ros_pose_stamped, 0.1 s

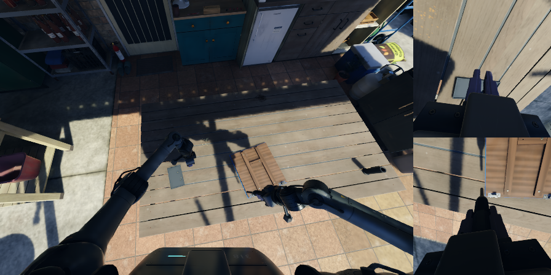R 201 -283 238, 5 17 -98, 50 -86 -12, 29. L 382 110 93, -24 -1 -97, -89 -40 23, 10. Base. Head 0 69. Camera 216 0 1002, 36 0 -93, 0 -100 0
right_pose: {position: {x: 0.2009, y: -0.2835, z: 0.2375}, orientation: {x: -0.963, y: -0.256, z: -0.047, w: 0.074}}
right_gripper: {position: 0.0290}
left_pose: {position: {x: 0.3820, y: 0.1099, z: 0.0929}, orientation: {x: 0.830, y: -0.544, z: -0.099, w: 0.072}}
left_gripper: {position: 0.0096}
base: {forward: 0.0000, left: 0.0000, turn_left: 0.000}
head: {pan: 0.001, tilt: 1.200}

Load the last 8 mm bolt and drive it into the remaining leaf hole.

right_pose: {position: {x: 0.1994, y: -0.3169, z: 0.2397}, orientation: {x: -0.949, y: -0.315, z: -0.013, w: 0.017}}
right_gripper: {position: 0.0000}
left_pose: {position: {x: 0.3758, y: 0.1233, z: 0.0889}, orientation: {x: 0.751, y: -0.651, z: -0.097, w: 0.051}}
left_gripper: {position: 0.0098}
base: {forward: -0.0001, left: 0.0001, turn_left: 0.000}
